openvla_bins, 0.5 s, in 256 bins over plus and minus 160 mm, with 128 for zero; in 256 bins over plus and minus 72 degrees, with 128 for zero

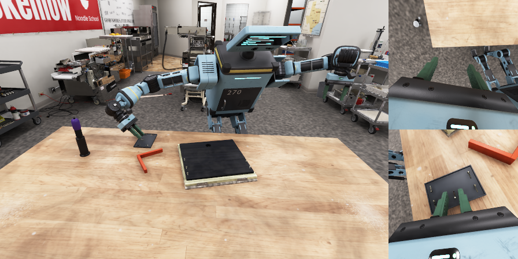R -305 33 1124, 67 72 19, -25 45 -86, 24. L 739 -172 1056, -1 88 47, -94 -16 29, 71. Base. Camera 594, 1 -88 -47

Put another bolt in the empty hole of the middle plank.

128 135 131 128 120 124 30 128 128 128 128 128 128 165 128 128 128
